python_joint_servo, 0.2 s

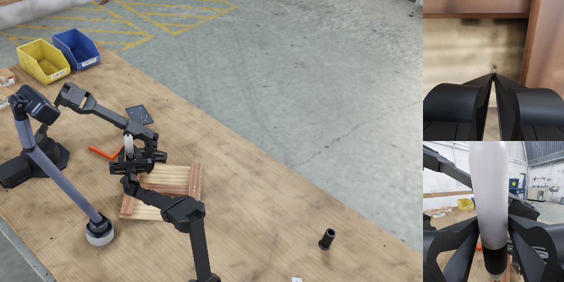R joints 83 18 105 -134 44 -39, 227 91 239, 60 80 2, 80 -60 3, 32. L joints 53 28 90 0 62 90, 336 104 18, 0 0 -100, -60 80 0, 2. Camera -453 -778 1339, 59 43 -69, 66 -74 10
right.servo_j([1.457, 0.306, 1.829, -2.331, 0.767, -0.685])
right.gripper.move(0.032)
left.servo_j([0.923, 0.495, 1.569, 0.005, 1.080, 1.563])
left.gripper.move(0.002)

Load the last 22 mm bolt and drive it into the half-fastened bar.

right.servo_j([1.462, 0.294, 1.746, -2.227, 0.765, -0.830])
right.gripper.move(0.022)
left.gripper.move(0.000)
